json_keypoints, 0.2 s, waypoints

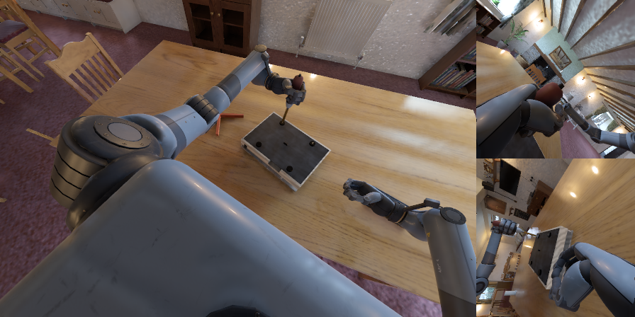R 445 -167 110, -48 88 3, 75 43 -49, 0, tips 18 39 107, 24 50 108, 6 44 72, -13 41 65. L 571 113 252, -77 -64 2, -64 77 -1, 0, tips 38 -57 105, 24 -37 71, 6 -36 70, -12 -32 65. Base. Head 35 62. Camera 103 37 650, 38 27 -88, 57 -82 0
{"right": {"points": [503.3, -272.5, 106.0, 437.9, -171.8, 114.6, 453.0, -163.2, 104.7], "thumb": [17.7, 38.5, 107.4], "index": [24.2, 49.6, 108.4], "middle": [5.6, 43.6, 72.3], "ring": [-13.2, 40.6, 64.5]}, "left": {"points": [662.7, 189.9, 250.3, 564.3, 120.4, 252.4, 577.2, 105.1, 252.6], "thumb": [37.5, -57.4, 105.1], "index": [24.0, -36.5, 70.7], "middle": [5.6, -35.5, 70.1], "ring": [-12.4, -31.6, 64.6]}, "base": [0.0, 0.0, 0.000], "head": [0.611, 1.086]}

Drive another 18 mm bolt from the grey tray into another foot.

{"right": {"points": [503.0, -272.7, 106.2, 437.6, -171.9, 114.8, 452.6, -163.3, 104.9], "thumb": [17.9, 38.9, 107.3], "index": [24.2, 48.7, 108.1], "middle": [5.6, 43.7, 71.7], "ring": [-13.2, 40.5, 64.6]}, "left": {"points": [662.0, 190.0, 249.6, 563.7, 120.6, 250.9, 576.5, 105.3, 251.1], "thumb": [37.1, -60.3, 104.0], "index": [25.0, -45.4, 55.8], "middle": [6.6, -43.4, 58.9], "ring": [-12.4, -41.7, 54.8]}, "head": [0.609, 1.086]}
